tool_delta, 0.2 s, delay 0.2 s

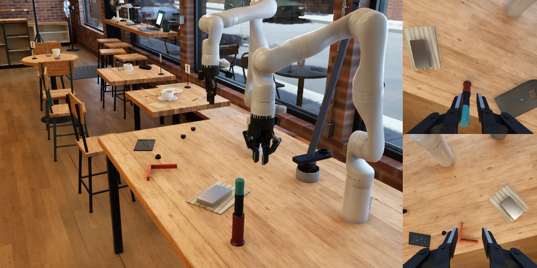R 40 471 1713, 1 100 0, 19 0 -98, 43. L 192 528 1215, 1 100 0, 76 0 -65, 25. Camera 1576, 0 35 94, 100 0 0

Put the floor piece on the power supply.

R467412540501499534499 L460570537500499450501
